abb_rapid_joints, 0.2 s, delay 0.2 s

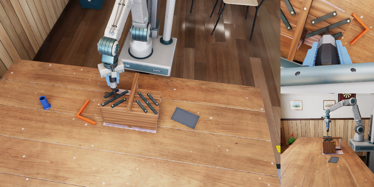R joints -2 12 -8 104 2 64 -40, 503 -40 1079, 0 -1 -100, 55 -84 1, 34. Torso joints 507. Base. Camera 1179 246 1937, -59 -13 -80, -22 98 0
MoveAbsJ [-1.6,11.8,-7.7,104.3,1.5,64.0,-39.6], vmax, fine, tool0;
g_MoveTo 34.2;
Set_torso [506.6];
Set_base [0.0,0.0,0.0];

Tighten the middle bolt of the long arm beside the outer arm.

MoveAbsJ [-1.6,11.7,-7.7,104.0,1.7,64.4,-39.4], vmax, fine, tool0;
g_MoveTo 24.2;
